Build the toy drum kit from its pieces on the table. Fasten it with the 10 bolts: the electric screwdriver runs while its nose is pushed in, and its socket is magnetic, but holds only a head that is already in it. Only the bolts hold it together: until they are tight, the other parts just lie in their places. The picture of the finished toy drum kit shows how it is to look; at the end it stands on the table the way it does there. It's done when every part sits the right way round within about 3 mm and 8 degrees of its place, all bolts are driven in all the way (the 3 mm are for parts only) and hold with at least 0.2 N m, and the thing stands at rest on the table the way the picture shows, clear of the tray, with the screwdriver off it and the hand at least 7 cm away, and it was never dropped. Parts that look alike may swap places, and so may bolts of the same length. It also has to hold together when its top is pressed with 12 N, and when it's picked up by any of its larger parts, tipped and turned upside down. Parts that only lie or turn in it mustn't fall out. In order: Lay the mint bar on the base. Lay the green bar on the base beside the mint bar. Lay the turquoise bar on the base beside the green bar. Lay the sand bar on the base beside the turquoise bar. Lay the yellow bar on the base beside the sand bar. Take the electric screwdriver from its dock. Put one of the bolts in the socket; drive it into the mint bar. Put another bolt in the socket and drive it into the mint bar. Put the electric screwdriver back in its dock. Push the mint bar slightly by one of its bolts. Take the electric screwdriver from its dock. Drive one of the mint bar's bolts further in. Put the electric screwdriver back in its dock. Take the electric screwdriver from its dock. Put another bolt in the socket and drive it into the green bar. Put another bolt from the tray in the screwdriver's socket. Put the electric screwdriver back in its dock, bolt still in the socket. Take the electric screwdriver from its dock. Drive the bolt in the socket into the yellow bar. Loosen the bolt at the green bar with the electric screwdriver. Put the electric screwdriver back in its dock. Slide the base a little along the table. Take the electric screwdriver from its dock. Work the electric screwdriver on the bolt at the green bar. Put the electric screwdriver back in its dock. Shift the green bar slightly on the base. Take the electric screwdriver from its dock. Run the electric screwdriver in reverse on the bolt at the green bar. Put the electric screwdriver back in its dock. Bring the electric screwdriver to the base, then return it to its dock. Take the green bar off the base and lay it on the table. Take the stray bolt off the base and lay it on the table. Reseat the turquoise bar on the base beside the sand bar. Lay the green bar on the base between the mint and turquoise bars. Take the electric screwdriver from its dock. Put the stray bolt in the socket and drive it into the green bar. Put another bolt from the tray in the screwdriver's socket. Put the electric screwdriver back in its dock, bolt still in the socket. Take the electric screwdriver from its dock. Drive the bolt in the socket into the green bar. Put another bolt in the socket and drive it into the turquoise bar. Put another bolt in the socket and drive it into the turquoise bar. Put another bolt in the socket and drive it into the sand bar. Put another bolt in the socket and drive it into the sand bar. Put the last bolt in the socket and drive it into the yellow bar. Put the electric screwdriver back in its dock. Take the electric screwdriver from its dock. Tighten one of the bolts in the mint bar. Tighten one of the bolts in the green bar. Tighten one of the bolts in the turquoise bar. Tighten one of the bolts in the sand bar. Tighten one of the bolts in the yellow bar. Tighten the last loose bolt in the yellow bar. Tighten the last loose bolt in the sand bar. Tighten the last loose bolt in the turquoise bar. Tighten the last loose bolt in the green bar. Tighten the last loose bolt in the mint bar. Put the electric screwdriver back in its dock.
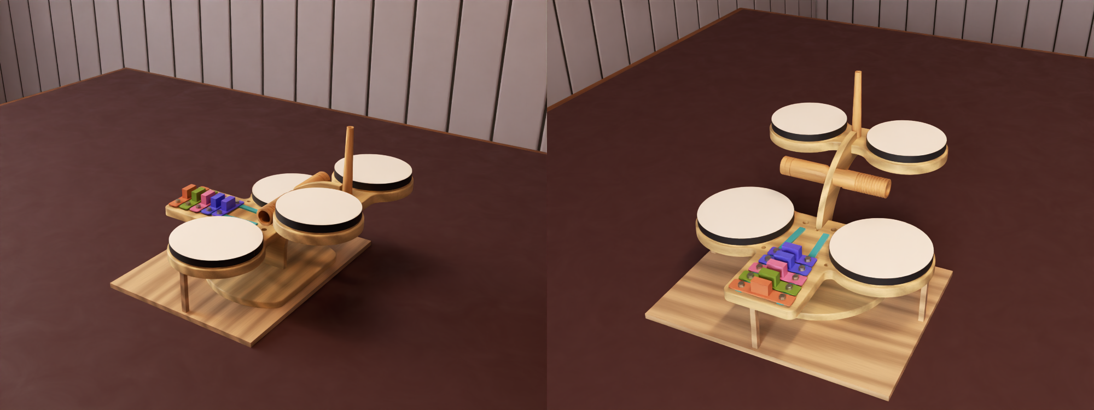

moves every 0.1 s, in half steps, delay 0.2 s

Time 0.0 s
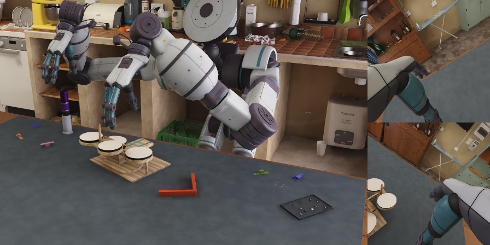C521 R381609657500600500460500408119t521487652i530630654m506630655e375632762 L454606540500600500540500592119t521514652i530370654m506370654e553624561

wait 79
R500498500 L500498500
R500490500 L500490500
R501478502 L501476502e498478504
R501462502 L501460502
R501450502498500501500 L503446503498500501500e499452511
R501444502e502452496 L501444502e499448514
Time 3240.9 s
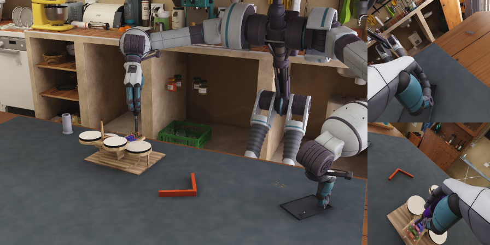C521 R451642661501600500489501401025t522536653i533580654m509582654e447606799 L615692558504600501456503410000t524450633i528434635m509446584e676600599

L500498500500484500500
L500496500499482503500
L500496500499478503500e513496502
L501496502499474503500
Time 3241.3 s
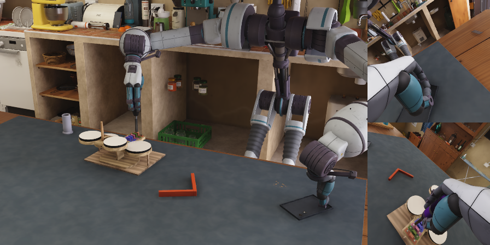C521 R451642661501600500489501401025t522536653i533580654m509582654e447606799 L615692558504600501465502406000t524450633i528434635m509446584e678601600

L502494499498470501500
L503496498500468500500
L502496499501466502500
L502496499499464503500
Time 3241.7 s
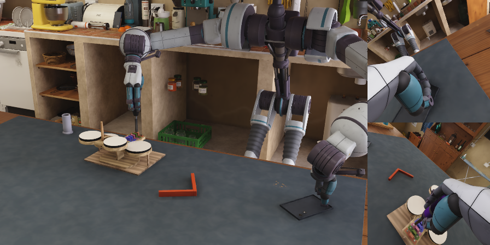C521 R451642661501600500489500401025t522536653i533580654m509582654e447606799 L615691558503600501487501401000t524450633i528434635m509446584e681601600

L500494500498462504500e534496509
L498494504498462504500
L494490506499464506500
L490490506498466508500
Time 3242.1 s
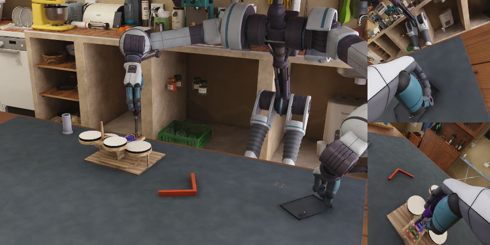C521 R451641661501600500489500401025t522536653i533580654m509582654e447606799 L615690557502600501510500401000t524450633i528434635m509446584e687601602

L483486506497468511500
L478484509497470514500
L471480511495472515500e544492515
L462478514493472519500
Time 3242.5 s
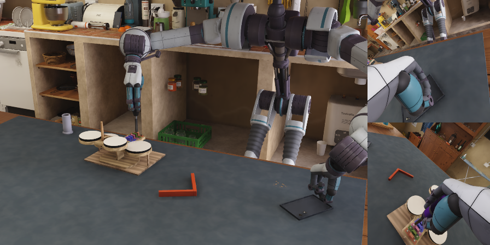C521 R451642661501600500489500401025t522536653i533580654m509582654e447606799 L612688559497600499534500406000t524450633i528434635m509446584e696601605

L456474516492474521500
L451470519489476524500
L450472522487478525500
L445472522488480526500i500501500e539498521
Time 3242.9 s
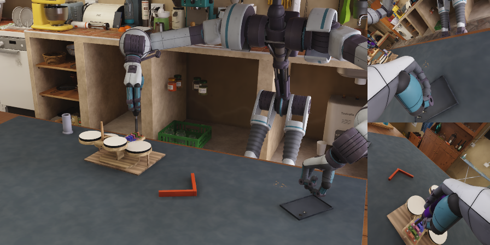C521 R451641661501600500489500401025t522536653i533580654m509582654e447607799 L603683561485599492552501415000t524450633i528434635m509446584e704600608

R502496496 L438470522486482527500
R510490486 L430470524483482529500
R525484473 L426474529481484530500e526508515
R541472453 L426472529481484530500
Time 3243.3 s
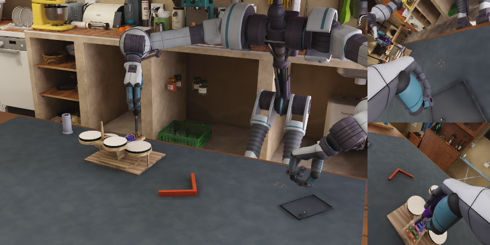C521 R452641660501600500489501401025t522536653i533580654m509582654e447608797 L588676566469592477565503424000t524450633i528434635m509446584e711600612

R555466437 L425472528480484529500t499498499
R568462427 L427478527479484530500e510506508
R575462423 L430482527479482530500t500498499i500501500
R575458423 L431482526477482528500
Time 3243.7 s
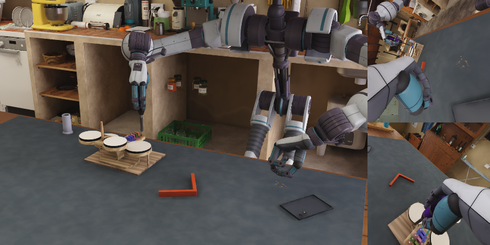C521 R460636650501600500489501401025t522536653i533580654m509582654e446621779 L574671570458583463572506431000t523450633i528434635m509446584e713601614

R567462430 L436486526478484525500
R550470448498500501500 L449488520481490519500i500502499e481474484
R534482464 L464492518487494513500t501499500
R526484474 L469492515490494511500
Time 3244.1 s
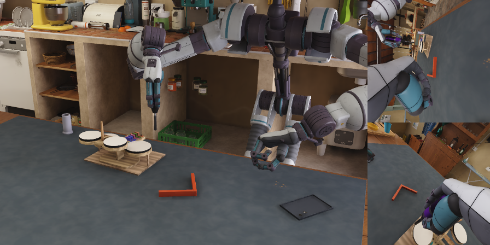C521 R475628635501600501489501401025t522536653i533580654m509582654e448627756 L560667574450568446579510440000t523449632i528435635m509446584e711599612

R526484474 L470496516492496510500
R529484470 L471496513489496509500e496568512
R533486466 L470496512487494510500e495588519
R536482463 L466498514489492512500e491600524
